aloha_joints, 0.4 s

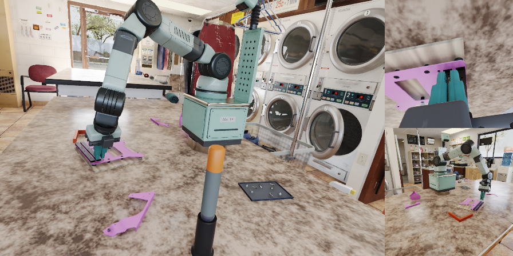R joints -8 65 27 93 -70 54 -29, 488 108 49, 14 -42 -90, 95 31 0, 6. Camera 500 835 371, -42 -86 -28, -91 41 10
[-0.145, 1.131, 0.463, 1.631, -1.225, 0.951, -0.503, 0.06]

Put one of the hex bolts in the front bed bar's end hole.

[-0.149, 1.137, 0.460, 1.629, -1.227, 0.948, -0.498, 0.00]
